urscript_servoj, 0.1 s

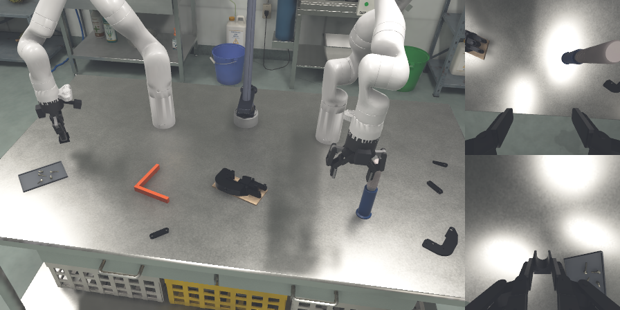R joints -66 31 -18 113 11 40 160, 297 -632 91, 0 5 -100, 88 47 2, 28. L joints -22 30 -28 85 12 69 170, 536 348 234, -1 -4 -100, -4 100 -4, 85. Camera 1390 158 978, -76 -12 -64, -15 99 0
servoj([-1.1524, 0.5454, -0.3084, 1.9751, 0.1956, 0.6951, 2.7868]) # right
rq_move(172) # right
servoj([-0.3775, 0.5152, -0.4929, 1.4845, 0.2108, 1.2025, 2.9656]) # left
rq_move(0) # left

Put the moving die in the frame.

servoj([-1.1760, 0.5315, -0.3693, 1.9509, 0.0970, 0.8155, 2.7872]) # right
rq_move(255) # right
servoj([-0.4153, 0.4995, -0.5130, 1.4934, 0.1050, 1.2006, 2.9180]) # left
